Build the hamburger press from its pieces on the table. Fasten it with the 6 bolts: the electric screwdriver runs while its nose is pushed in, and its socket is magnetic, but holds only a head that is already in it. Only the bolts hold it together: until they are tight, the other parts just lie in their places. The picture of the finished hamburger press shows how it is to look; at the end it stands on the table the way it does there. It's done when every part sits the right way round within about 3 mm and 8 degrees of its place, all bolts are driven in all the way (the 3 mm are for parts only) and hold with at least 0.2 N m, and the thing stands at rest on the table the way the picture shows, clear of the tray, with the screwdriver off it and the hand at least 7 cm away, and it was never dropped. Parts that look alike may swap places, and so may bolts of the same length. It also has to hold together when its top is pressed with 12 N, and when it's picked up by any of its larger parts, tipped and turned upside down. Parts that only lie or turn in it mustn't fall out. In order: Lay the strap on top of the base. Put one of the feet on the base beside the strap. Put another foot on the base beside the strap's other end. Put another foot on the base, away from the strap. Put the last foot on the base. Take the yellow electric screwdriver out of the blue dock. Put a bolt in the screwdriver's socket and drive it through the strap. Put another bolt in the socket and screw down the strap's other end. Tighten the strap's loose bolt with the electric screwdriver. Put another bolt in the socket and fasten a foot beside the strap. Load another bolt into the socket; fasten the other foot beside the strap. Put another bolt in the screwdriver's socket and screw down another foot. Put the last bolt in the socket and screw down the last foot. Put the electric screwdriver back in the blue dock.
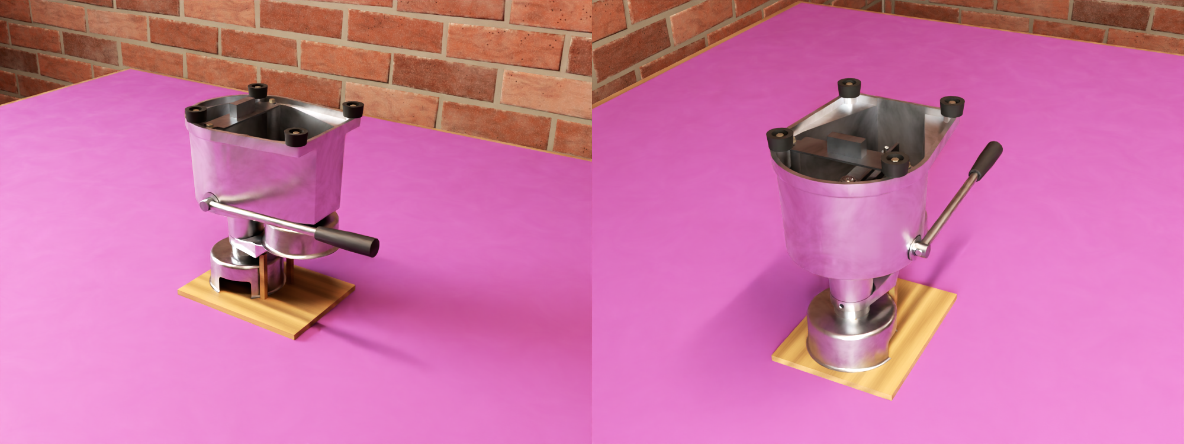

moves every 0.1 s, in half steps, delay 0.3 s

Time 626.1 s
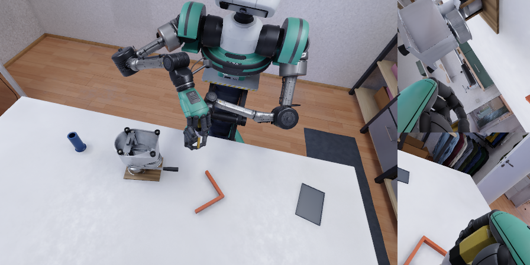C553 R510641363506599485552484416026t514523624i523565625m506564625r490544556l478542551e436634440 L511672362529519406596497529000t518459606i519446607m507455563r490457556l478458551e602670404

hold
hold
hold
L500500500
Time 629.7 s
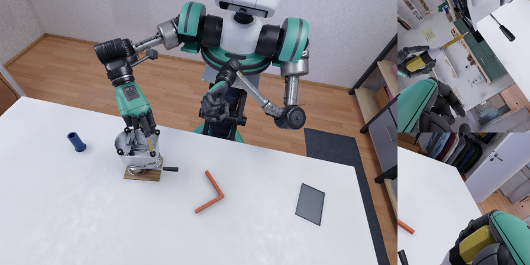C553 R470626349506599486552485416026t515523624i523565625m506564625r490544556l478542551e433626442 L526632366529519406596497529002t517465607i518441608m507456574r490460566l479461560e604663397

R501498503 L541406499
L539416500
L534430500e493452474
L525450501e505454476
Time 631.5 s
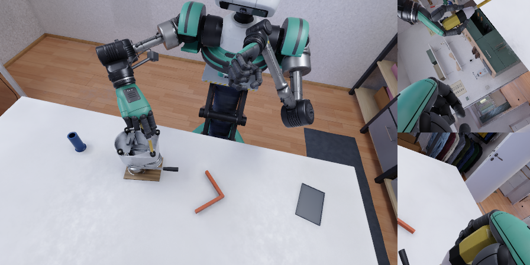C553 R470627349506599486552485416026t515524624i524565625m507564625r490544556l478542551e433627443 L543598365530519406595497530002t517465607i518441608m507456574r490460566l479461560e601643385

hold
hold
hold
hold
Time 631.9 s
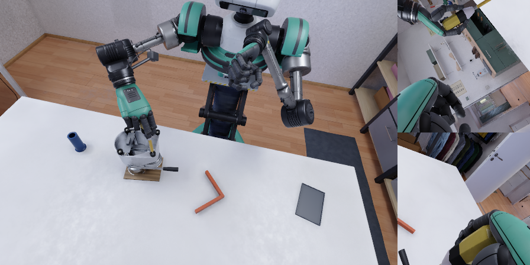C553 R470627349506599486552485416026t515524624i524565626m506564626r490544556l478542551e433627443 L543598365530519406595497530002t517465607i518441608m507456574r490460566l479461560e601643385

hold
hold
Rm500489495
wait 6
R500500500
R500502500
R501504498
R500504500
R499506502
R501506503
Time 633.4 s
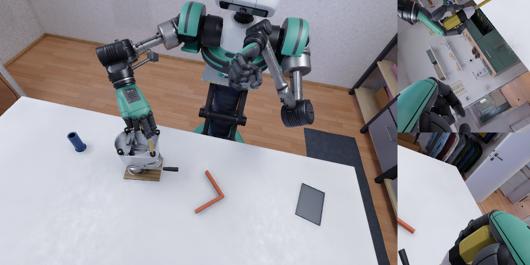C553 R470627349506599486552485416026t515524624i524565626m507564625r490544556l478542551e433627443 L543598365530519406595497530002t517465607i518441608m507456574r490460566l479461560e601643385

R501496503
hold
hold
hold
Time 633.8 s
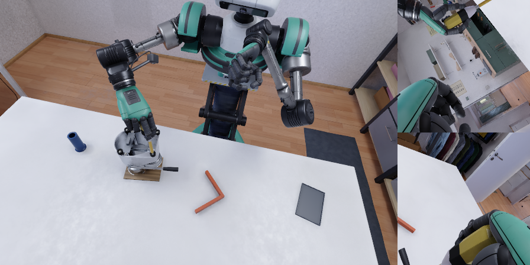C553 R470628349506599485552484416026t515524624i524565625m507564625r490544556l478542551e432628444 L543598365530519406595497530002t517465607i518441608m507456574r490460566l479461560e601643385

Rt504528491
hold
hold
hold
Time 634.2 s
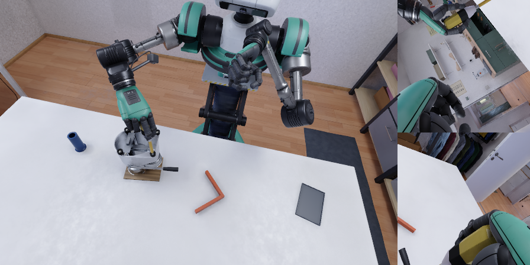C553 R470628349506599486552485416026t515524624i524565626m507564625r490544556l478542551e433628443 L543598365530519406595497530002t517465607i518441608m507456574r490460566l479461560e601643385

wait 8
R501498503
R501502503
R501504503
R502504501
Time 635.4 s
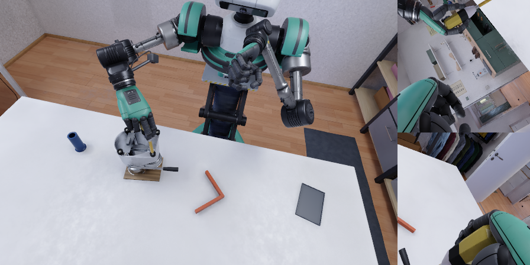C553 R470628349506599486552485416026t515523624i524565626m507564625r490544556l478542551e433628443 L543598365530519406595497530002t517465607i518441608m507456574r490460566l479461560e601643385

R500502500
R500502500
R500502500
R502504501
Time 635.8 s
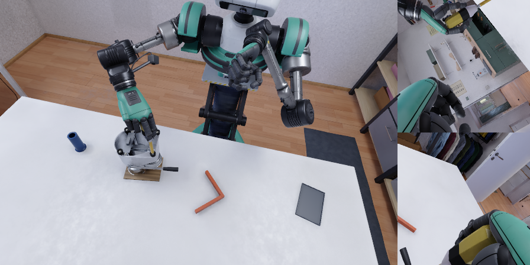C553 R470630349506599486552485416026t515523624i524565626m507564625r490544556l478542551e432628444 L543598365530519406595497530002t517465607i518441608m507456574r490460566l479461560e601643385

hold
R500496500
R500496500m499490496
Rt503529490
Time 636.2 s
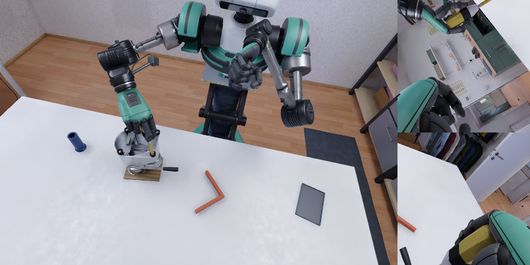C553 R470631349506599486552485416026t515523624i524565625m507564625r490544556l478542551e432629444 L543598365530519406595497530002t517465607i518441608m507456574r490460566l479461560e601643385

hold
hold
hold
Rt502528491
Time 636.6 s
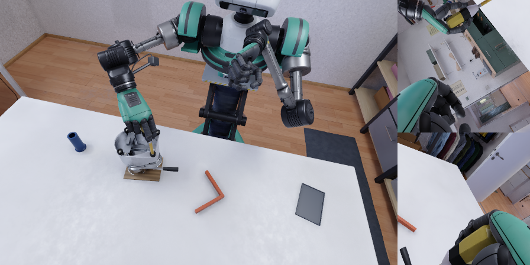C553 R470631349506599486552485416026t515524624i524565626m506564625r490544556l478542551e432629444 L543598365530519406595497530002t517465607i518441608m507456574r490460566l479461560e601643385

hold
hold
Rm500489496
hold
hold
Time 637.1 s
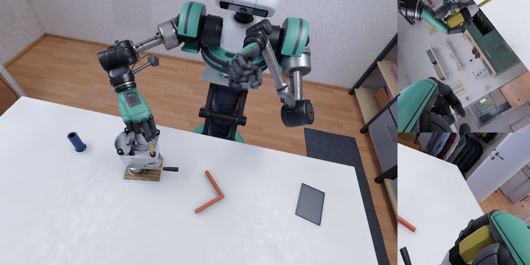C553 R470630349506599486552485416026t515524624i524565626m506564625r490544556l478542551e432629444 L543598365530519406595497530002t517465607i518441608m507456574r490460566l479461560e601643385

R501500503
R501506503
R499508502
R500510500t504528491
R500510500
hold
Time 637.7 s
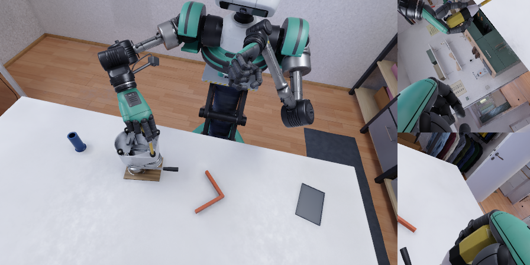C553 R470631349506599485552484416026t514524624i524565626m506565626r490544556l478542551e432629444 L543598365530519406595497530002t517465607i518441608m507456574r490460566l479461560e601643385

hold
R498510499
hold
hold
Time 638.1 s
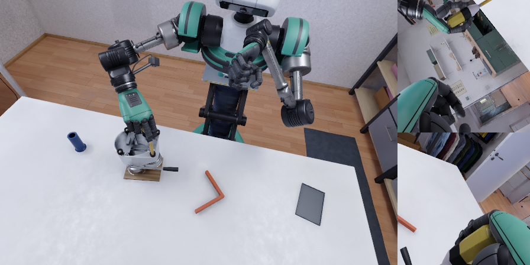C553 R470631349506599485552484416026t514524624i524565626m506564625r490544556l478542551e432629445 L543598365530519406595497530002t517465607i518441608m507456574r490460566l479461560e601643385

hold
R500510500
hold
hold
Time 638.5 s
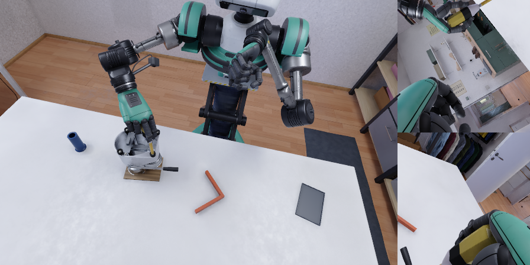C553 R470631349506599485552484416026t515524624i524566626m506564625r490544556l478542551e432629445 L543598365530519406595497530002t517465607i518441608m507456574r490460566l479461560e601644385

hold
hold
R498510499
hold
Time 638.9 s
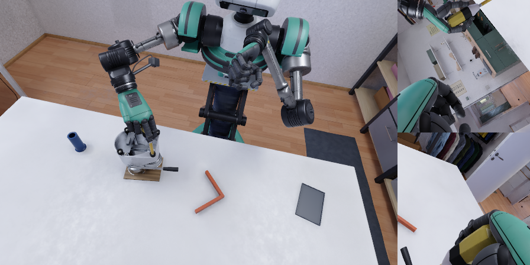C553 R470631349506599485552484416026t515524624i524565626m506564625r490544556l478542551e432629445 L543598365530519406595497530002t517465607i518441608m507456574r490460566l479461560e601643385

hold
hold
R500510500
hold
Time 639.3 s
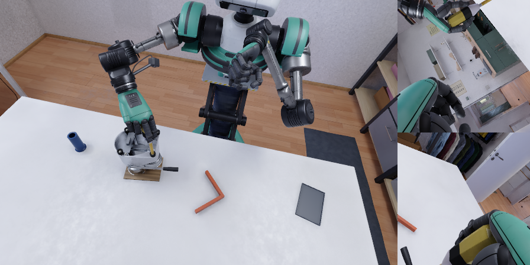C553 R470632349506599485552484416026t515524624i524566626m506564625r490544556l478542551e432629445 L543598365530519406595497530002t517465607i518441608m507456574r490460566l479461560e601643385

hold
hold
hold
hold
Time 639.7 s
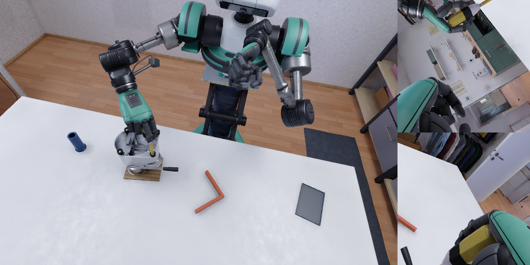C553 R470632349506599485552484416026t515524624i524565626m506564625r490544556l478542551e432629445 L543598365530519406595497530002t517465607i518441608m507456574r490460566l479461560e601643385

hold
hold
hold
hold
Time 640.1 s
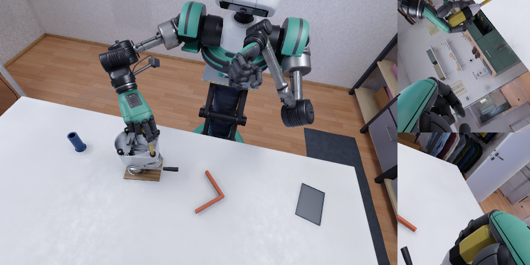C553 R470632349506599485552484416026t515524624i524565626m506564625r490544556l478542551e432629445 L543598365530519406595497530002t517465607i518441608m507456574r490460566l479461560e601643385

R498510499
hold
hold
hold
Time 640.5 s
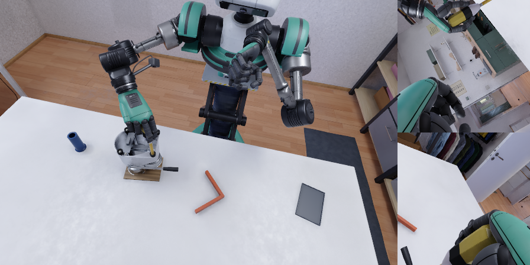C553 R470632349506599485552484416026t515524624i524565626m506564625r490544556l478542551e432629445 L543598365530519406595497530002t517465607i518441608m507456574r490460566l479461560e601643385

hold
R500510500
Ri498483494
hold
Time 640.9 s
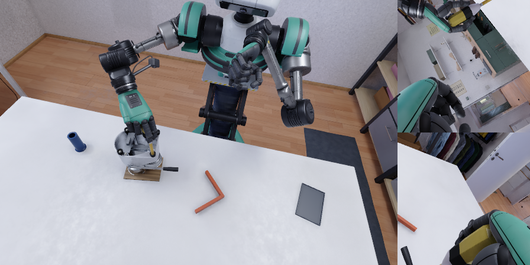C553 R470632349506599485552484416026t515524624i524566626m506564625r490544556l478542551e432629445 L543598365530519406595497530002t517465607i518441608m507456574r490460566l479461560e601643385

R499510497
Rt505528491
hold
hold
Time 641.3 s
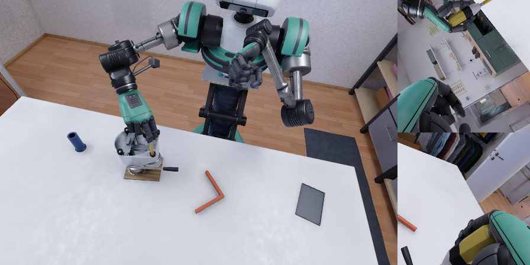C553 R470632349506599485552484416026t514524624i524565625m506565625r490544556l478542551e432630445 L543598365530519406595497530002t517465607i518441608m507456574r490460566l479461560e601643385

R500510500
hold
hold
Rt514528491i496485495m499485494
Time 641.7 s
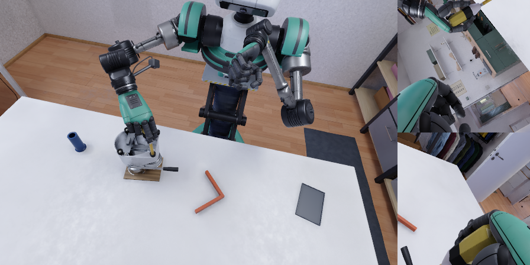C553 R470633349506599485552484416026t515524624i524565625m507564625r490544556l478542551e432630445 L543598365530519406595497530002t517465607i518441608m507456574r490460566l479461560e601643385

Rt516528491
Rt510528491m499488495
hold
Rt503529490m499490496
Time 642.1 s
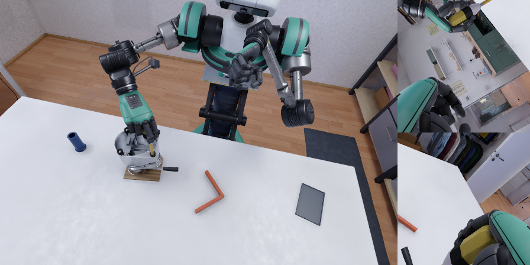C553 R470633349506599485553484417026t512524624i525565625m507565626r490544556l478542551e432630445 L543598365530519406595497530002t517465607i518441608m507456574r490460566l479461560e601643385

hold
R500506500
R499502497t503528491
R499494497
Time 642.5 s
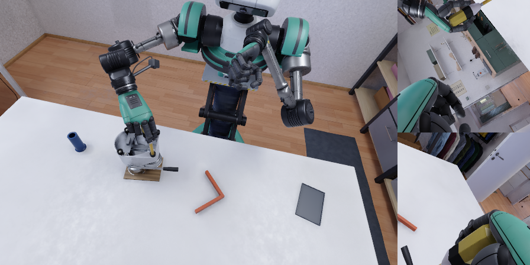C553 R470633349506599485552484416026t517523624i524565625m506564625r490544556l478542551e432630445 L543598365530519406595497530002t517465607i518441608m507456574r490460566l479461560e601643385

R501486498
R503474499
R502458501t502528491
R501462503
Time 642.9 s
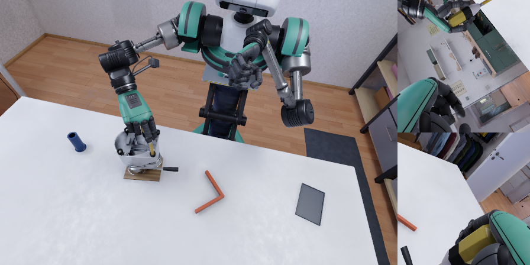C553 R470632349506599486552485416026t517523624i523566625m506564625r490544556l478542551e432629445 L543598365530519406595497530002t517465607i518441608m507456574r490460566l479461560e601643385

R501474503
R500486500
Rt501528491
hold
